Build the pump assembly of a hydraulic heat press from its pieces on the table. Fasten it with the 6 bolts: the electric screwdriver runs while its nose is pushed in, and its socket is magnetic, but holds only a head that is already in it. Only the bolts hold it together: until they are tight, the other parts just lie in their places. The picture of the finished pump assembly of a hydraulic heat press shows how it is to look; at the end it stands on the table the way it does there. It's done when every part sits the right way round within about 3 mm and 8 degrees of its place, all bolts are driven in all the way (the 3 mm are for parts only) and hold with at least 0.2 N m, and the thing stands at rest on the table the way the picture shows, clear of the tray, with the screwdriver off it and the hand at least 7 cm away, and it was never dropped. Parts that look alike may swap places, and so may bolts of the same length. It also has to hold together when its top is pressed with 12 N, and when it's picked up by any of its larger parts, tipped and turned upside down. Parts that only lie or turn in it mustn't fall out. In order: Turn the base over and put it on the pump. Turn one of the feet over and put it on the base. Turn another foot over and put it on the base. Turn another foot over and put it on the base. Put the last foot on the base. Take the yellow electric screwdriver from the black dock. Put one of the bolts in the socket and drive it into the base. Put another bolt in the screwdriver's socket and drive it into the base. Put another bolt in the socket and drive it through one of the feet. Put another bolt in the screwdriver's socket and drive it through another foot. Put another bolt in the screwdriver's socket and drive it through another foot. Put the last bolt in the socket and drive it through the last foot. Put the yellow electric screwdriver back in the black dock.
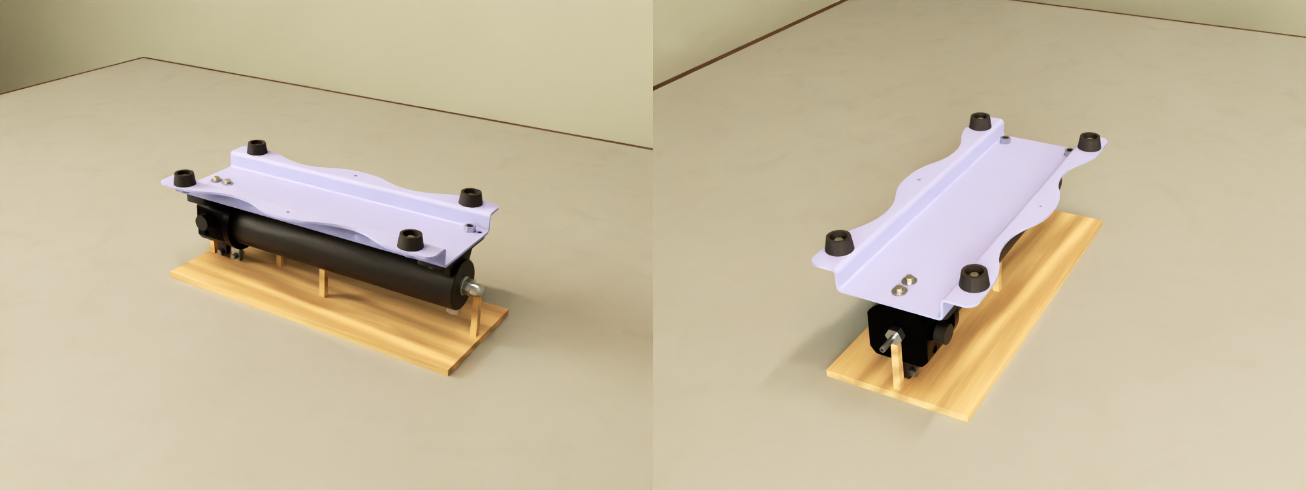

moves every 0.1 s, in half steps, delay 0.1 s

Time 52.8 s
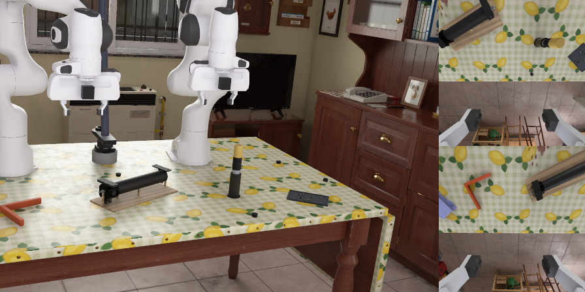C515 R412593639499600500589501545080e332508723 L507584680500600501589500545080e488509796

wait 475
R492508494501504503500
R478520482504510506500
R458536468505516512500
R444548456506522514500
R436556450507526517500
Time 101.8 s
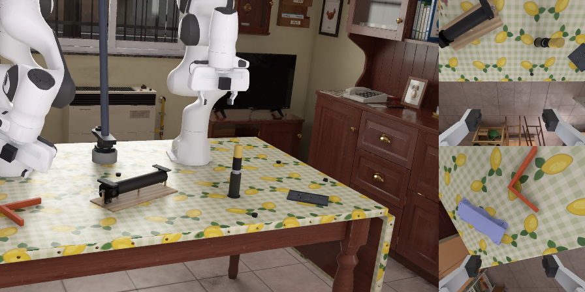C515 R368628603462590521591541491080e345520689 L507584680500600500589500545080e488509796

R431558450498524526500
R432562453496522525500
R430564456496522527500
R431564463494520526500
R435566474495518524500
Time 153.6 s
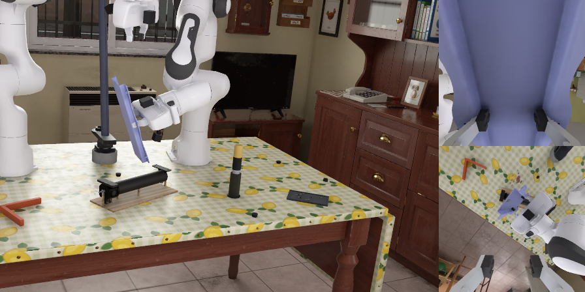C515 R445536666497599510529491595047e345511716 L438607682419543460549511413058e484509791

R551494452511444496500 L512546517527494464500
R548528453509446496506 L510548516528494462500
R540558460510446494500 L512550513528492462500
R530574466510446494506 L510552512527492464500
R521584475511446492500 L506552510525492463500
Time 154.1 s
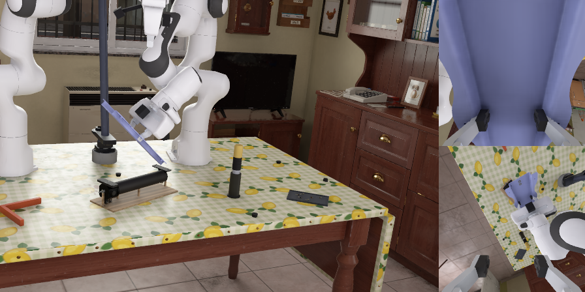C515 R455541656495598517482483597065e358518705 L441619686439573470558515420058e482510790

R519586480512444490507 L507550508525490463500
R512582481510446489500 L507548508523490462500
R508582484510446489506 L508546506521490462500
R505580489511448487500 L505544507521490462500
R502582487513448488500 L506544505521490463500
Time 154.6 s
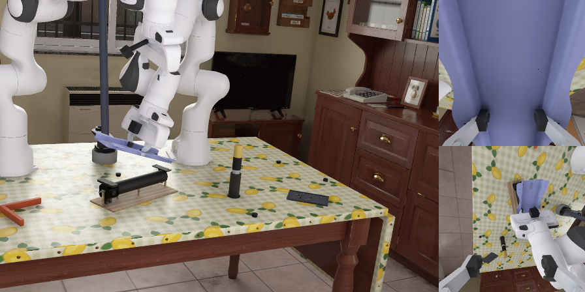C515 R458563651493597524435477572078e361521700 L443632688471595485570511429058e479512783

R503584490511448487500 L504542504520490465500
R503584490512448486500 L503540504516490468500
R501584494513446484500 L503536504512494477500
R496586494513448484500 L503532504506498487500
R497584496513448484500e508512488 L502528501
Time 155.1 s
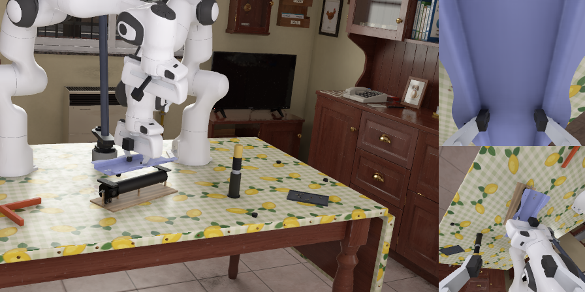C515 R458588649491594532404483523078e363524694 L444645689500600500577500437058e474517772

R497586496513448484500 L499526502
R493584496511450483500 L499516502
R491578500511454483500 L500504500500500500500
R495560502509464487500 L501496498
R498544499507474490500
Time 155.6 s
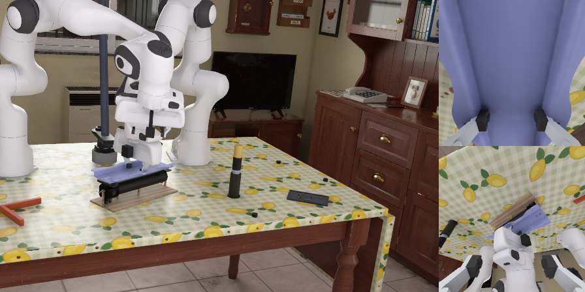C515 R457607648489592538402496481078e365528691 L444649689500600500577500437058e472519769

R499520497503486495500
R500508500501496498500
hold
hold
hold
hold
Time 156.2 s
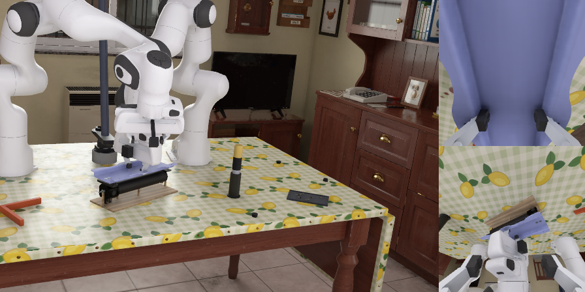C515 R457612648489591539404500472078e365529689 L444649689500600500577500437058e472519769

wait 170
L500498500
L499502502500498500500
L498508504497498501500
L499508502497498501500
L502506501
L500500500
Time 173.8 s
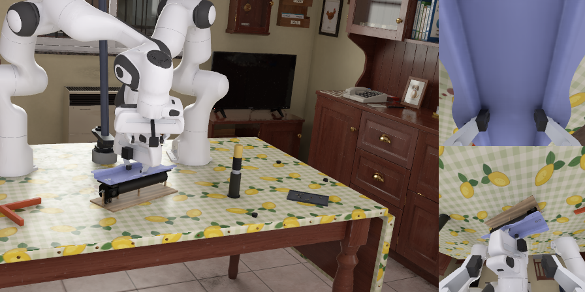C515 R457612648489591539404500472078e365529689 L444651690500600499578499438058e472519768

L500502500
Le491502500
L503504499
hold
hold
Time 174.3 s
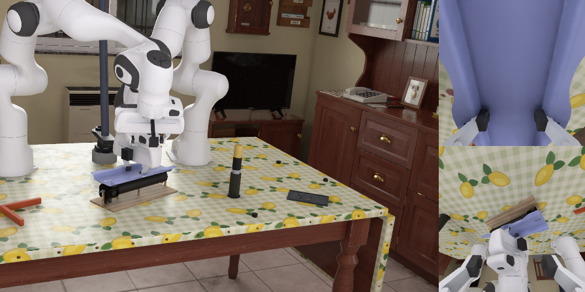C515 R457612648489591539404500472078e365529689 L444651690500600499578499437058e471520768

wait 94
L503502499500500500490
L503502499500500500490
L503502499500500500490
L502504501500500500496
L499502502
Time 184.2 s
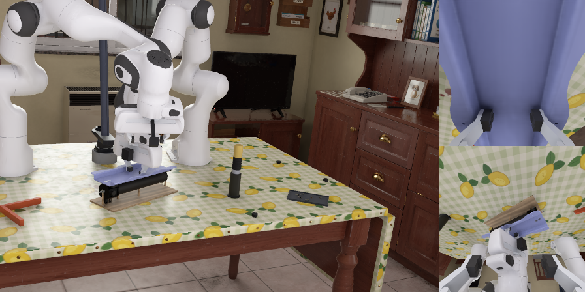C515 R457612648489591539404500472078e365529689 L444652689500600499578499438048e471520768

hold
hold
hold
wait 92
L500496500
L499480502
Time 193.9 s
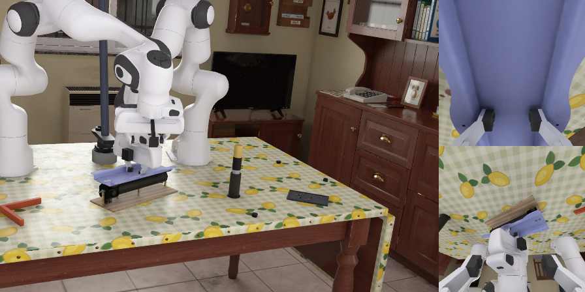C515 R457612648489591539404500472078e365529689 L444652690500600499578499438045e471520768

L498462504500502500503
L496452507500514500500
L494452513501526498494
L487452527501540498500
L481456542501550498492
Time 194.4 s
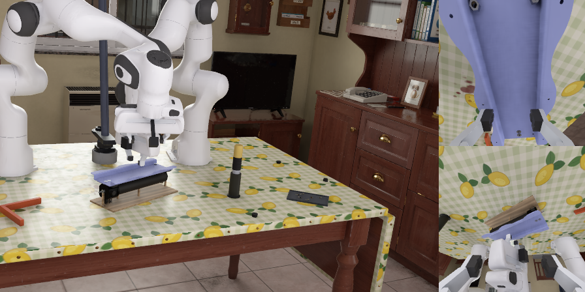C515 R457612648489591539404500472078e365529689 L443641692500600499569499428044e474516775

L478466554503554499500
L475478559502554501500
L473490563500552500500
L472502564501552498496
L472510564501554498500
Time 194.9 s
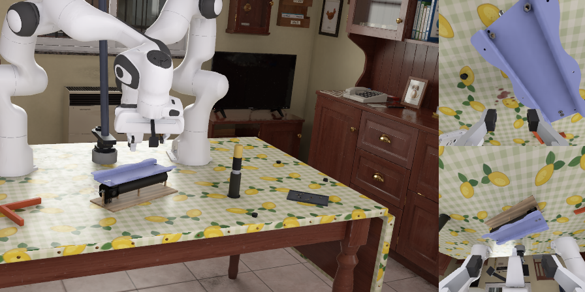C515 R457612648489591539404500472078e365529689 L436635709500600499521499402036e478510789

L471514562502554501500
L472522560502552501500
L473528558500552500497
L474532556501554498500
L476534553501554498500
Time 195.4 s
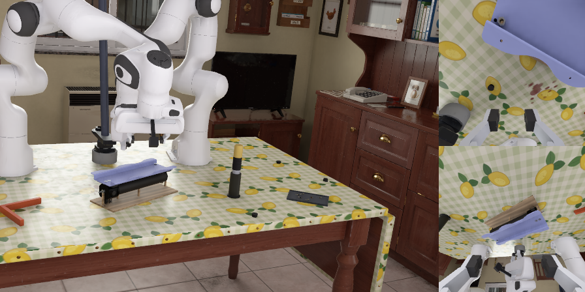C515 R457612648489591539404500472078e365529689 L430640723500600499475499403033e477510793

L479540550502554501500
L480544548502552501500
L481552547500552500500
L481556542500552500500
L488560534502550501500
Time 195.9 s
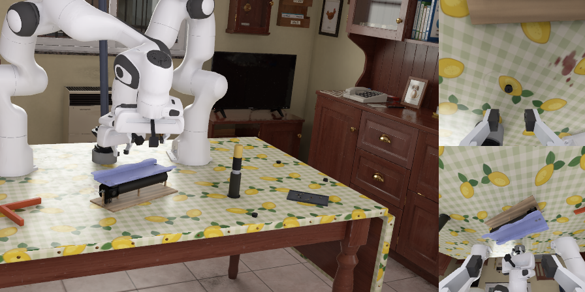C515 R457612648489591539404500472078e365529689 L424654737500600499428500431033e470512786

L491556522502544501500
L495550511500526500500
L499538502
L501520498500502500500
L501506498
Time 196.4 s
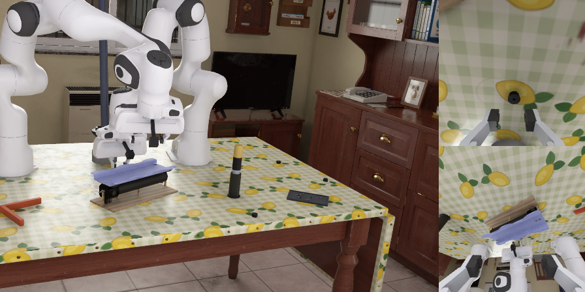C515 R457612648489591539404500472078e365529689 L423665740500600500414500448033e463518776

hold
hold
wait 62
L497506501
L496520500
L494530499
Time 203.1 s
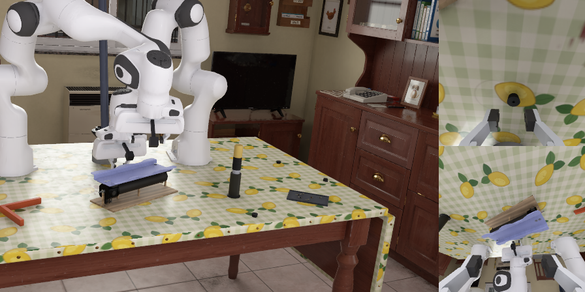C515 R457612648489591539404500472078e365529689 L422666740500600500414500448033e463518776

L496528500
L497520501
hold
hold
hold
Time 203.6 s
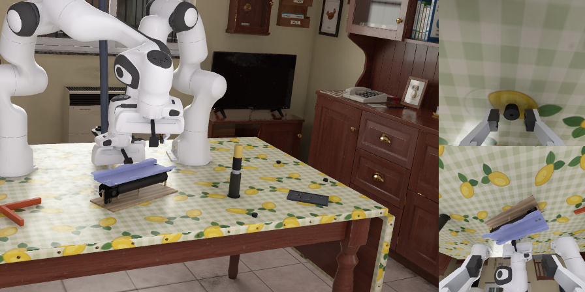C515 R457612648489591539404500472078e365529689 L422671740500600500415500448033e458522772

L500500500499500502468
hold
hold
hold
hold
hold
